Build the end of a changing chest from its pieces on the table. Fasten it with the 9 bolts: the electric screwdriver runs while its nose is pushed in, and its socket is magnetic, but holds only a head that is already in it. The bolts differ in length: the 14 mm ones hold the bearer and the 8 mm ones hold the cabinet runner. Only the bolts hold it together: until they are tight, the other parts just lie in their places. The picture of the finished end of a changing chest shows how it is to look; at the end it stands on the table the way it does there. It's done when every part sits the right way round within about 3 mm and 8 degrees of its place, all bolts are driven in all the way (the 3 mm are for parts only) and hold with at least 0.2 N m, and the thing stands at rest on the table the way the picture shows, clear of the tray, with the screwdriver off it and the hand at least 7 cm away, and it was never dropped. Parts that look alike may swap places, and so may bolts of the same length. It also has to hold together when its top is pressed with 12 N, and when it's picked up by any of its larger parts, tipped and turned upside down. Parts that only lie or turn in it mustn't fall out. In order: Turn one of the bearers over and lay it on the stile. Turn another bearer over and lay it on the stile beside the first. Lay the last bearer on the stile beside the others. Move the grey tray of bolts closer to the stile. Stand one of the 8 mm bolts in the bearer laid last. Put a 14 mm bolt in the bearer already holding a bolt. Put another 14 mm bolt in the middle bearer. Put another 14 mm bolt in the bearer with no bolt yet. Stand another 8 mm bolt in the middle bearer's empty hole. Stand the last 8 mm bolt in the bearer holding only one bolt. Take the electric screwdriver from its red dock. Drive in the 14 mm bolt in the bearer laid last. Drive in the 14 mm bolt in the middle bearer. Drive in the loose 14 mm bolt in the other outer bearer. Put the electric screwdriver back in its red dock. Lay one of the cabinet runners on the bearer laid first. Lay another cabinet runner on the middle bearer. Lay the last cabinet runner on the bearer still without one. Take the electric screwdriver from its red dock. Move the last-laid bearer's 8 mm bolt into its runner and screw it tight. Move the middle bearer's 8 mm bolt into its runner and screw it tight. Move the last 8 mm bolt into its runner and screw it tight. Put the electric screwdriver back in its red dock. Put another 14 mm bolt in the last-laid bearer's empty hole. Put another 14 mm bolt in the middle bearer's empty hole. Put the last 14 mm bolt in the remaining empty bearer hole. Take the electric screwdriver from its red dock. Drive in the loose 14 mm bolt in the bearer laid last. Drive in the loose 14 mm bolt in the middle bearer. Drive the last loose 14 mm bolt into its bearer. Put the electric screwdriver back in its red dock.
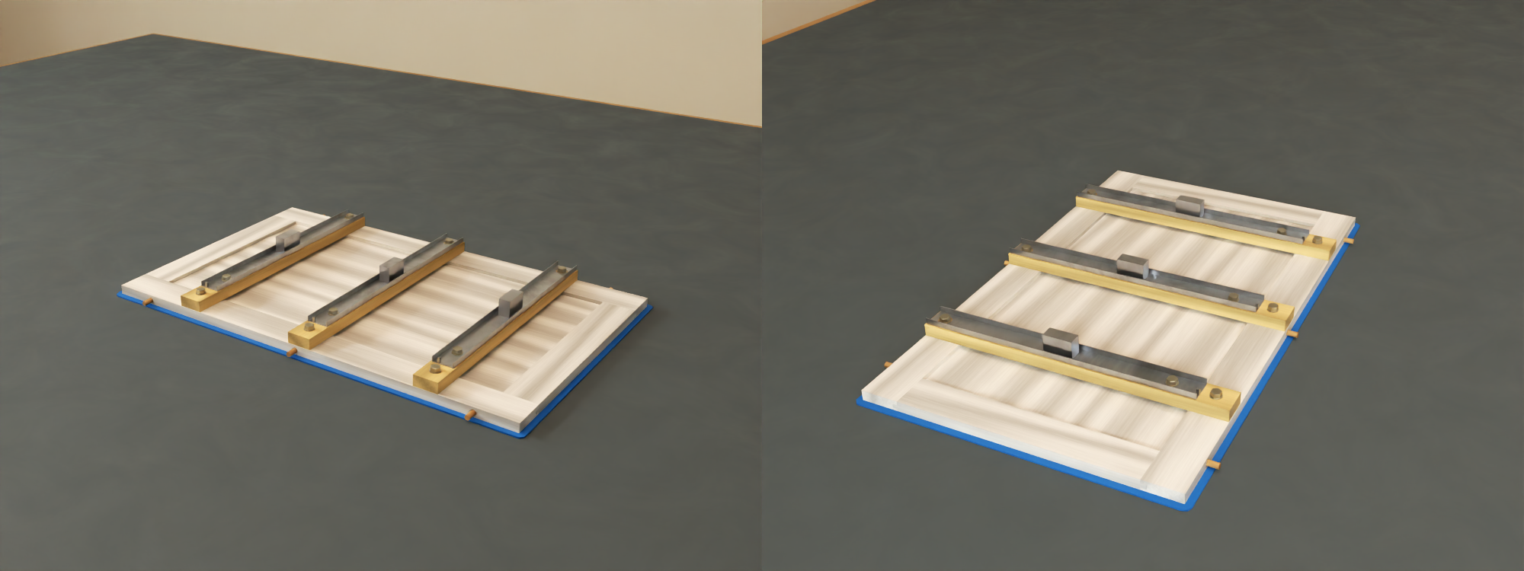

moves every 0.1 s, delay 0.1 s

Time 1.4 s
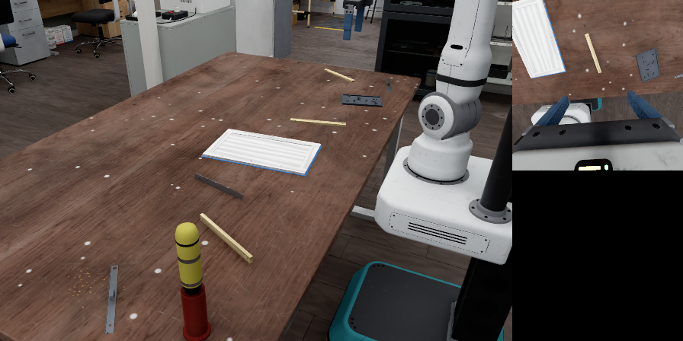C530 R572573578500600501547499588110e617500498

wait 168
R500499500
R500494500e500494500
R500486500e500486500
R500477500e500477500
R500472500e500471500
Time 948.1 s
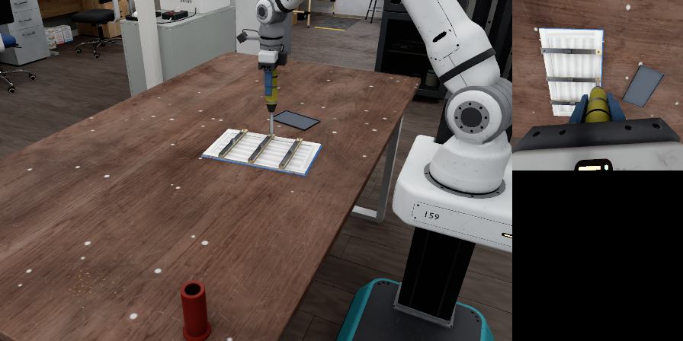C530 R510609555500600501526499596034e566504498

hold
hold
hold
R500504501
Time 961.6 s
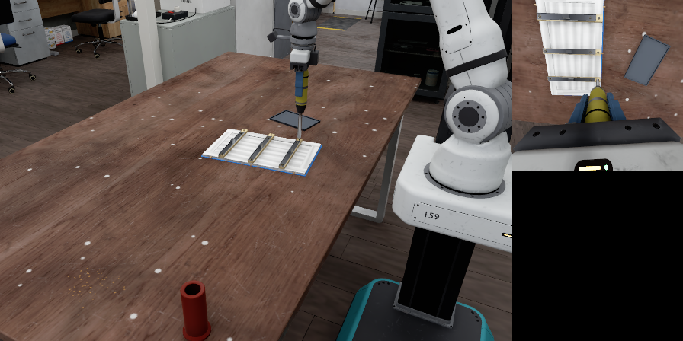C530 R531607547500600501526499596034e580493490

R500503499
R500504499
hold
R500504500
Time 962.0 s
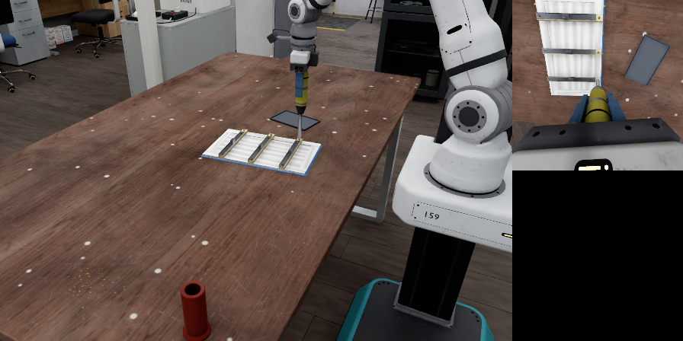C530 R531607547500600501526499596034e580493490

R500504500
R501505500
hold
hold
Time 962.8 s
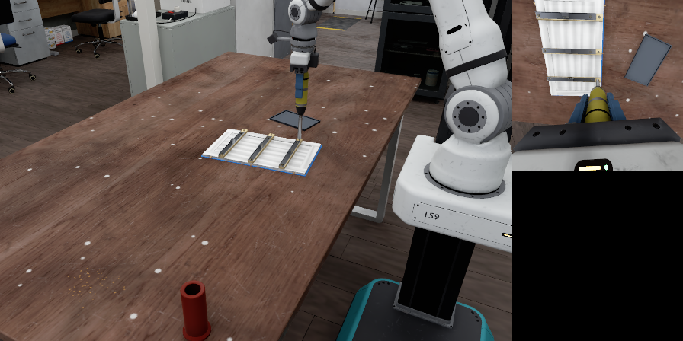C530 R531608547500600501526499596034e579494490

R500503500
hold
hold
R500503501
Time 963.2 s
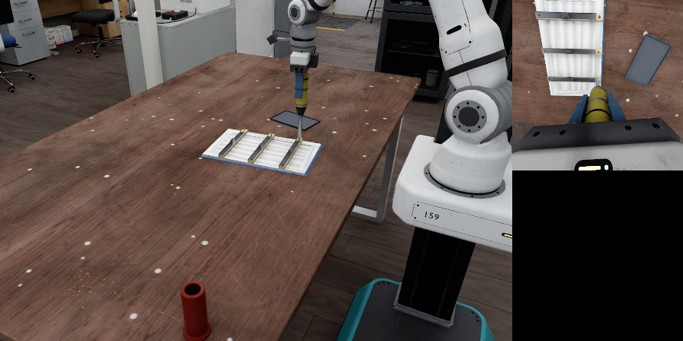C530 R531608547500600501526499596034e579494490

hold
R500503500
hold
R499504499
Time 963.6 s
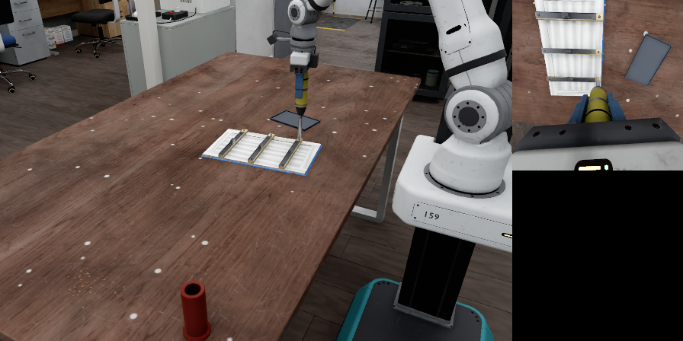C530 R531608547500600501526500596034e579494491

hold
hold
hold
R500504500
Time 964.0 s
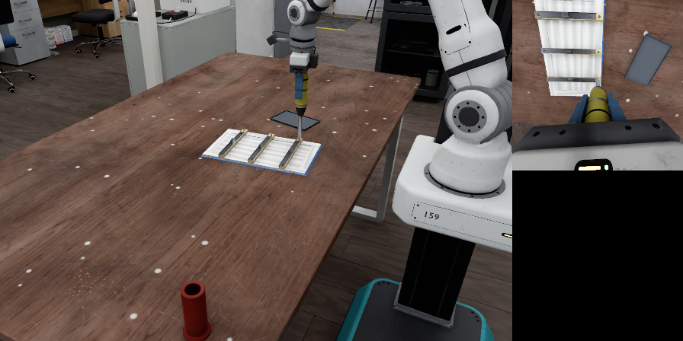C530 R531609547500600501526499596034e579494490

hold
hold
hold
R500504500
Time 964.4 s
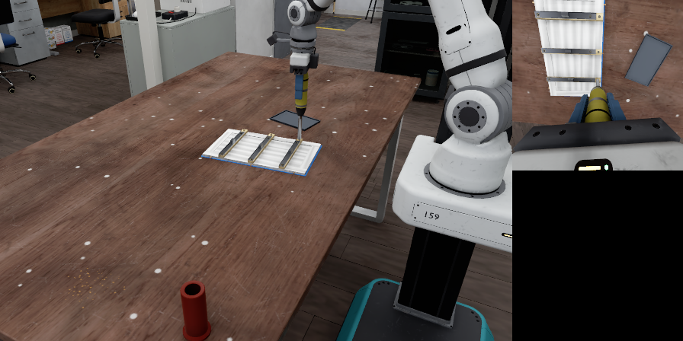C530 R531609547500600501526499596034e579494491

hold
hold
R500504500
hold
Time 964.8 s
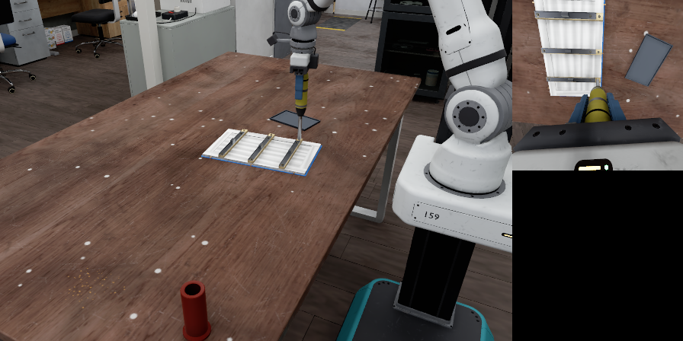C530 R531609547500600501526499596034e579494491

hold
R500504500
hold
hold
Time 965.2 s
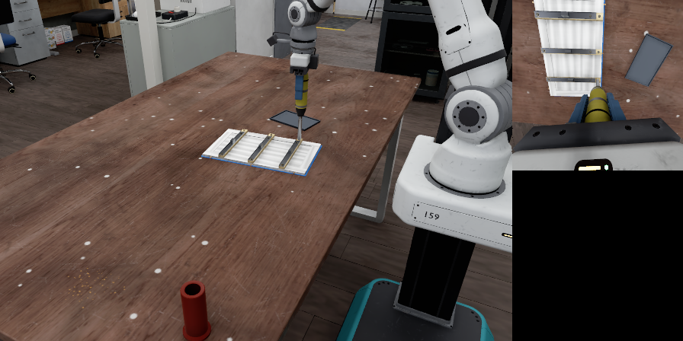C530 R531609547500600501526499596034e579494491

R500504500
hold
R499504500
R499504499
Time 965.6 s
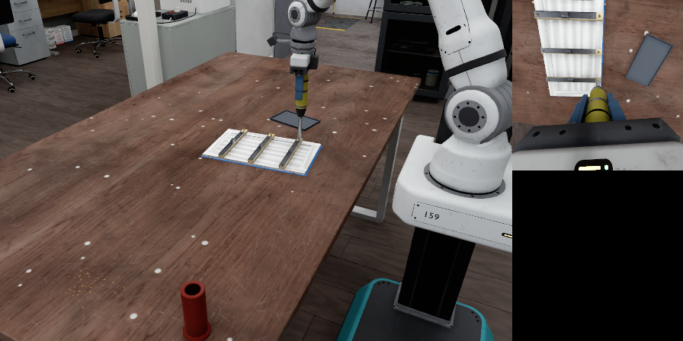C530 R531609547500600501526499596034e579494491

hold
hold
hold
hold
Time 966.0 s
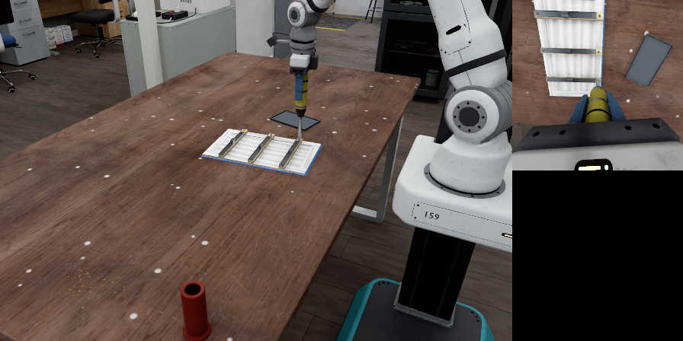C530 R531610547500600501526499596034e579494491

hold
hold
hold
hold
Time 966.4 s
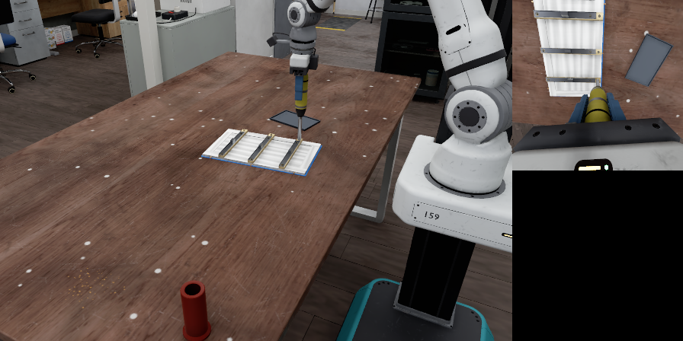C530 R531610547500600501526499596034e579494491

hold
hold
hold
hold
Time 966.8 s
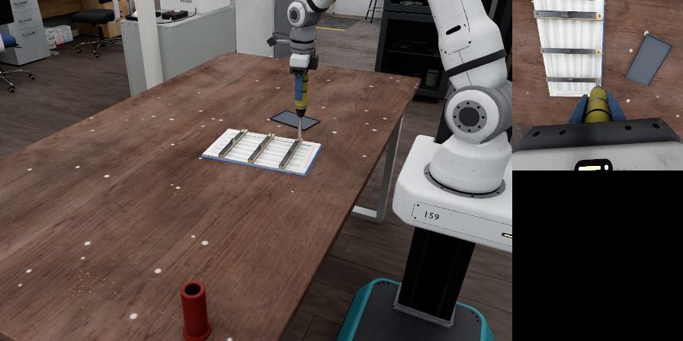C530 R531610547500600501526499596034e579494491

hold
hold
hold
hold
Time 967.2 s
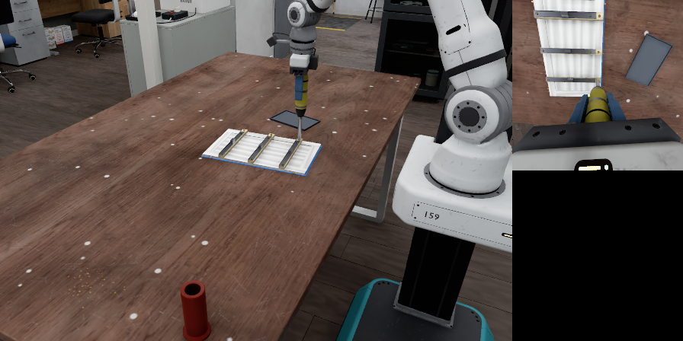C530 R531610547500600501526499596034e579494491

hold
hold
R500497500
R500488501
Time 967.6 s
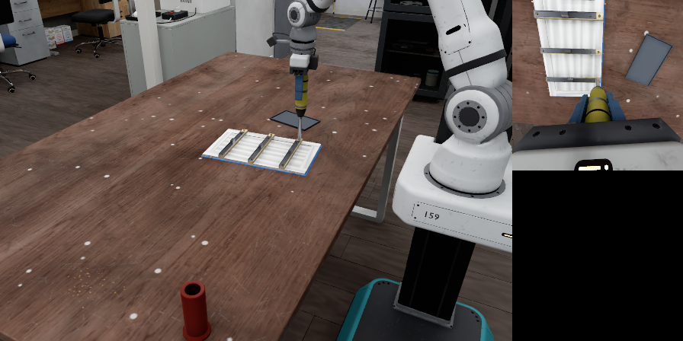C530 R531610547500600501526499596034e579494491

R500486501
R500489501
R500496500
hold
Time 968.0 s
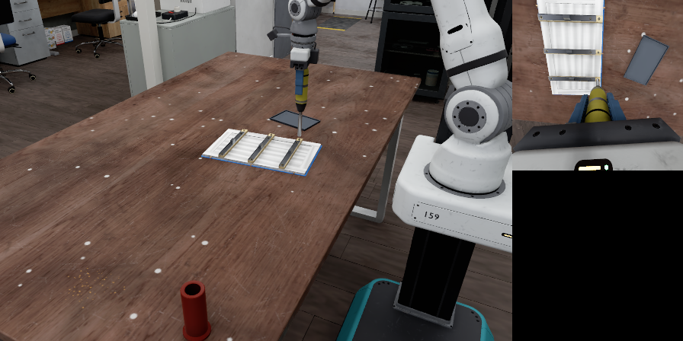C530 R531605547500600501526499596034e580493489

hold
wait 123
R500495499
R499488495500499500500
R496479488500497500500
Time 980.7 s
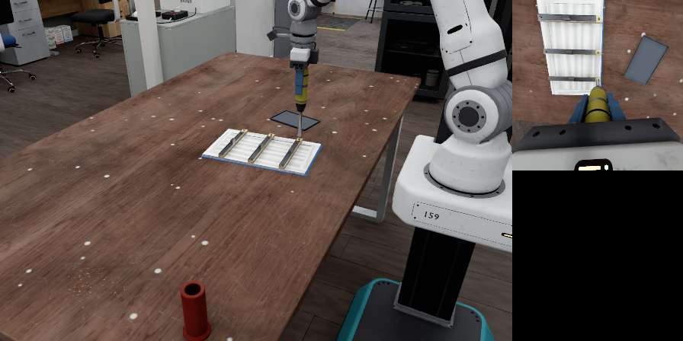C530 R531605547500600501526499596034e580493489

R493472476500495500500
R489470465500492500500
R487473456500490500500
R485478452500489500500
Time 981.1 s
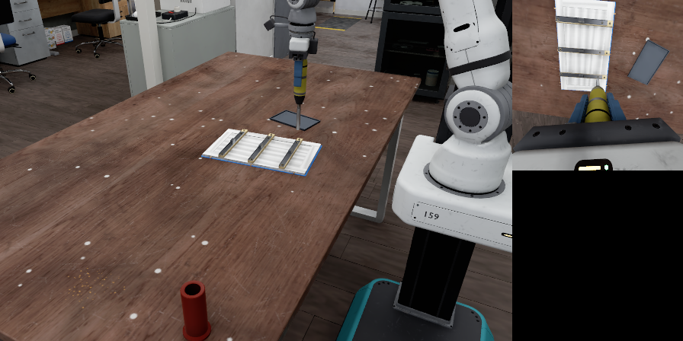C530 R529596538500600501520499598034e584488481

R485484450499489500500
R485487450499488500500
R483489449500487500500
R482490448500486500500
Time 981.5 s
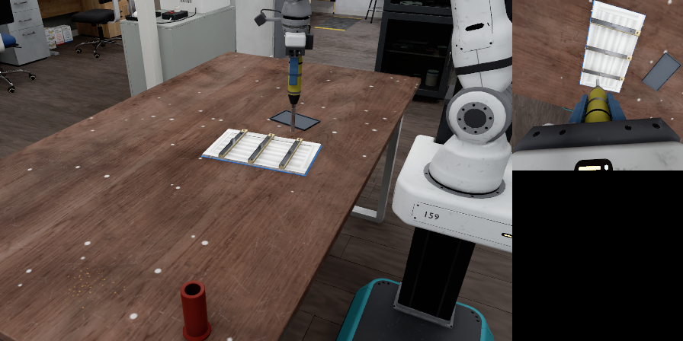C530 R523589519500600501504499600034e587484470

R482489447499486500500
R482489448499486500500
R481488448499486500500
R481489448500486500500
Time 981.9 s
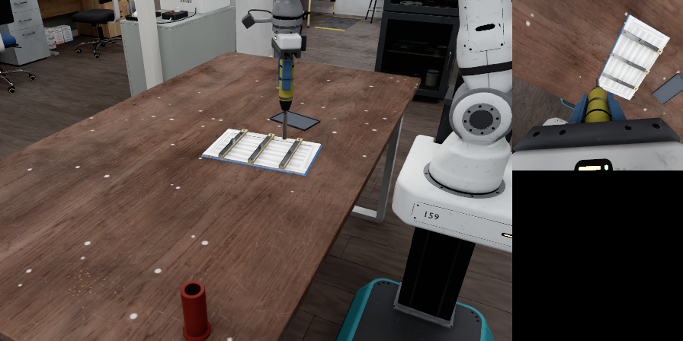C530 R515585497500600501484499599034e590483462

R482491450500486500500
R483494451499486500500
R483496451499485500500
R483497450500486500500
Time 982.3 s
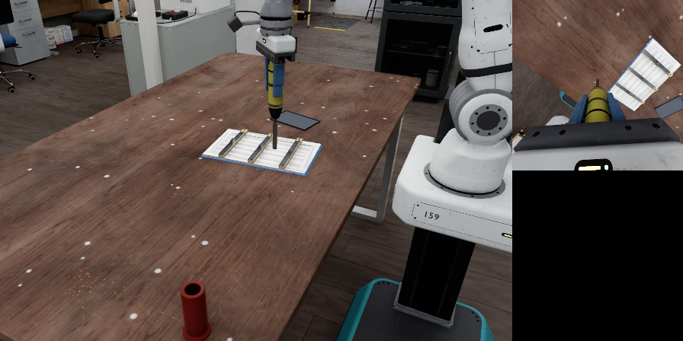C530 R508581477500600501465499594034e589482456

R483497448500486500500
R483497448499486500500
R482497447499486500500
R482497447499487500500
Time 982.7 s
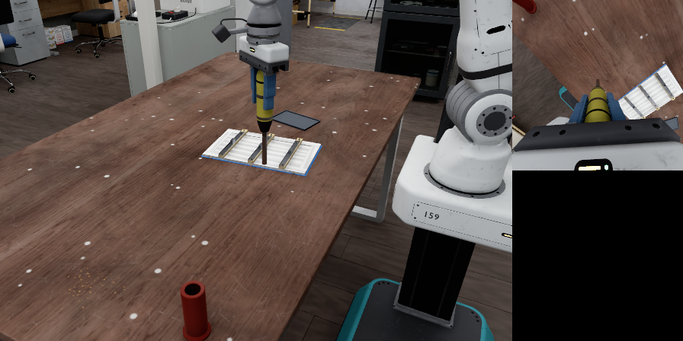C530 R502580456500600501447499585034e586483452

R481496446500488500500
R481496447500488500500
R481496448500488500500
R483497449499489500500
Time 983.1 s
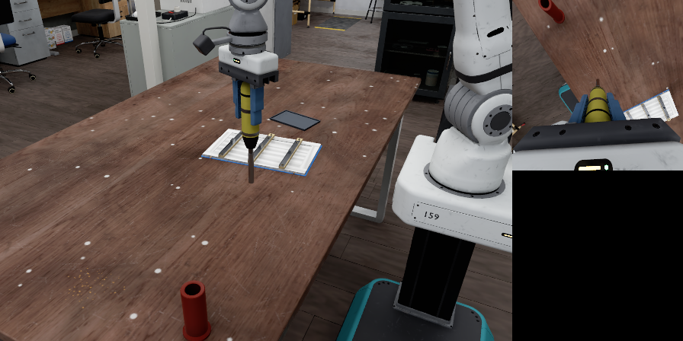C530 R494579434500600501433499574034e579485446

R483499449499490500500
R482500449499490500500
R481501449500490500500
R480500449500491501500
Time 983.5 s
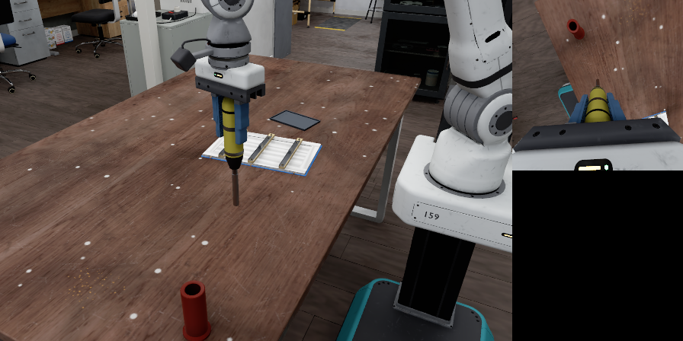C530 R487579414500600500422500563034e571489438

R482500448500491501500
R482501448499492500500
R482505449499492500500
R482508452500493500500
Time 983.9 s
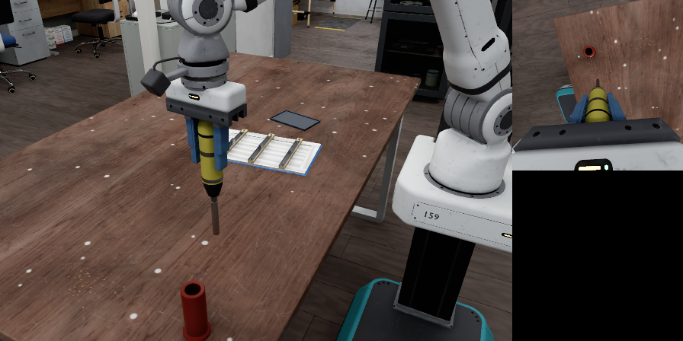C530 R480579392500600501415500553034e562496428

R485509457500494500500
R488510466500496500500
R493511478499497501500
R497509489
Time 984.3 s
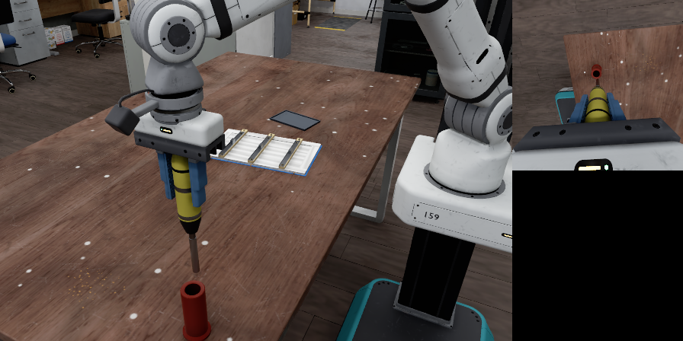C530 R473583374500600501411500545034e553506418

R500504496
R500500499
hold
hold
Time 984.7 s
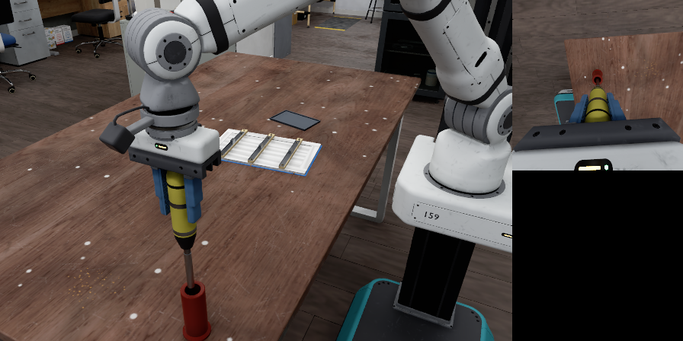C530 R472586371499600500410499544034e552508416

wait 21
R500499500
R501501501
R502504501
R502509501
R502513500
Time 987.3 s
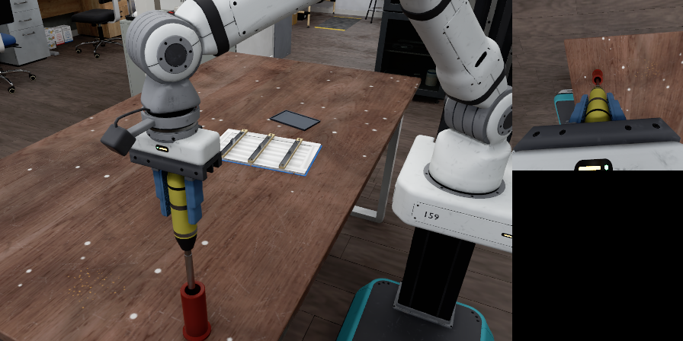C530 R473587372499600500410499544034e552508416

R501520500
R500523500
R500525500
R500525500
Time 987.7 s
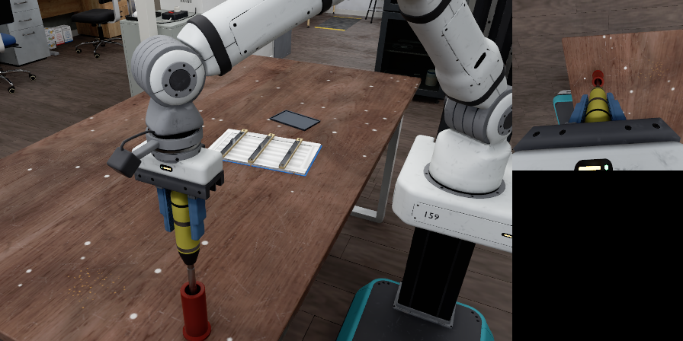C530 R473595372499600500410499544034e550509415

R500524500
R500522500
R501517500
R502513500
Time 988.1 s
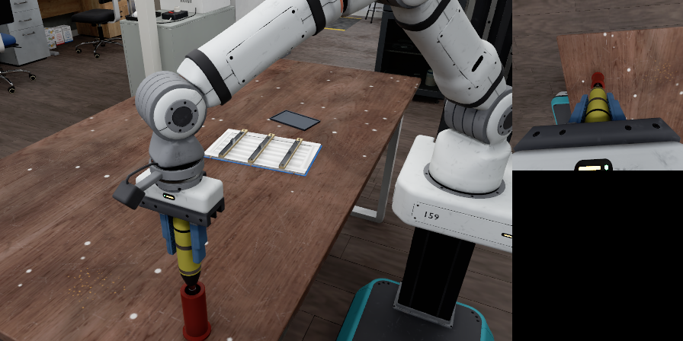C530 R473605371499600500410499544034e548512414

R501508500
R501506501
R500503501
hold
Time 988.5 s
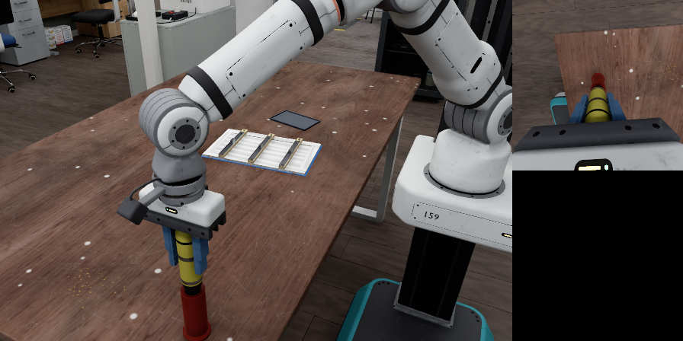C530 R473610372499600500410499544034e547513413

R500500500
hold
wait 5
R501499500500500500524
R501500500
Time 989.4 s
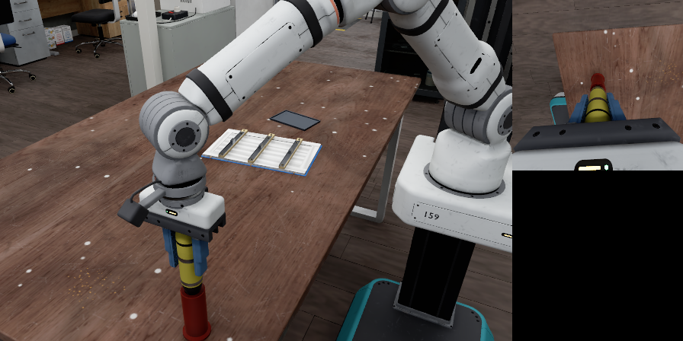C530 R473611372499600500410499544034e547514413

hold
R500500500
hold
hold
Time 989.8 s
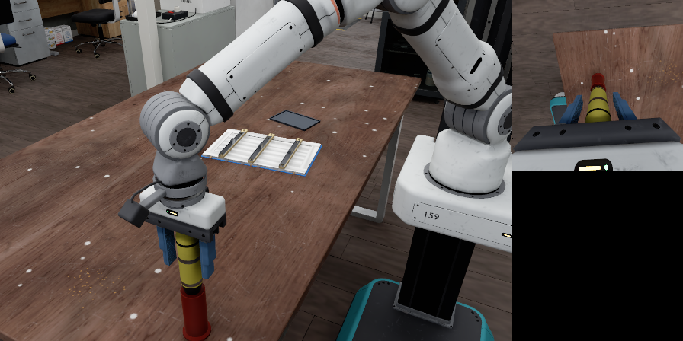C530 R473611372499600500410499544058e547514413

hold
R500494500
R500485500
R500474500
R500466500
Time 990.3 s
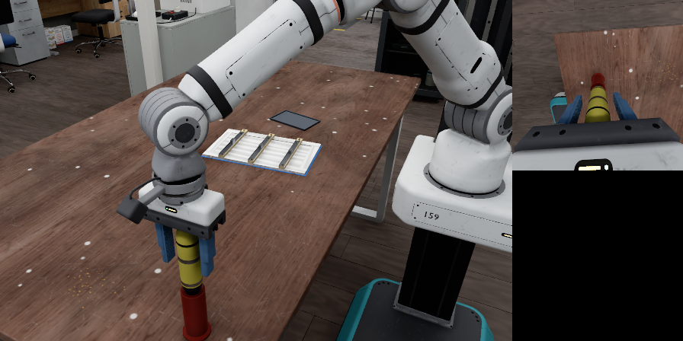C530 R473608371499600500410499544058e547513414

R499463500
R499464500
R499469501
R500477500
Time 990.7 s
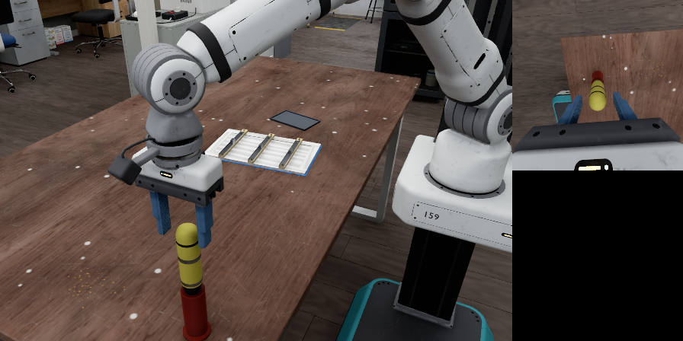C530 R473594371499600500410499544058e550509415

R500486500
R500494500
hold
R500500500
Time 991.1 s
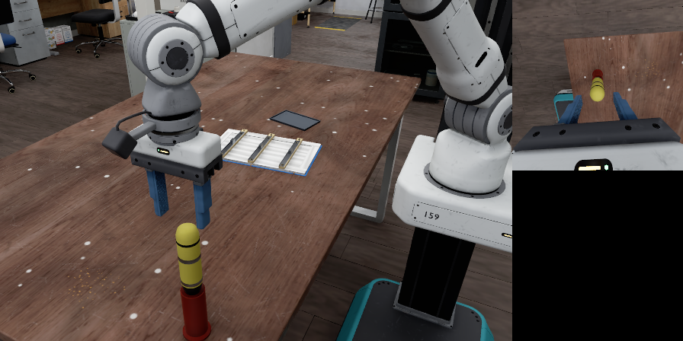C530 R473588372499600500410499544058e552508416

hold
hold
hold
hold
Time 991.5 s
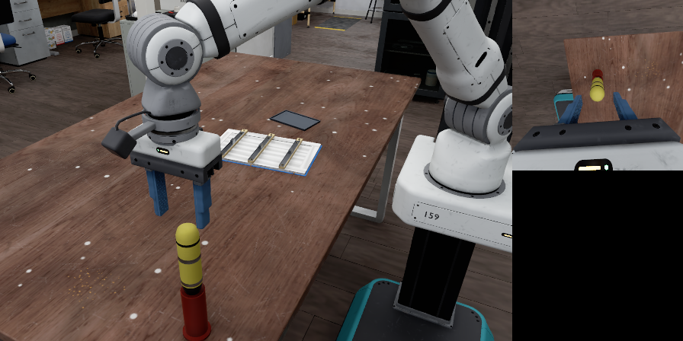C530 R473588371499600500410499544058e552508416

hold
hold
hold
hold
